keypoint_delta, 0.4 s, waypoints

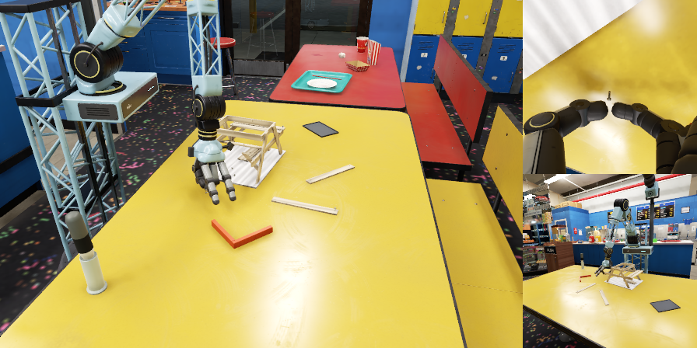R -195 707 1157, -9 99 -14, 58 -6 -82, 4, tips 0 -15 158, 30 124 157, 0 13 160, -30 125 157. Base. Camera 729, 0 49 87, 100 1 0

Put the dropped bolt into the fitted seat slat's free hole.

R500516499504500497498501504t500500500i500500500m500500500r500500500 B500500500
